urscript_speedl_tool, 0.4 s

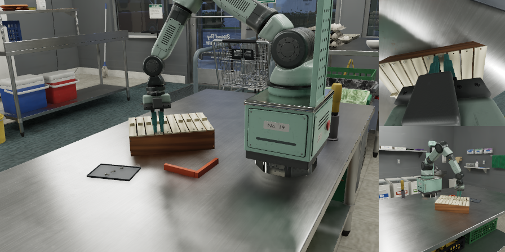R -123 421 1264, 3 99 -16, -99 0 -16, 13. Camera 513, -1 31 95, 100 3 0

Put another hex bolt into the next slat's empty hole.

speedl(in_tool([0.005, 0.000, -0.031, 0.01, 0.00, -0.06]), a=5)
rq_move(186)
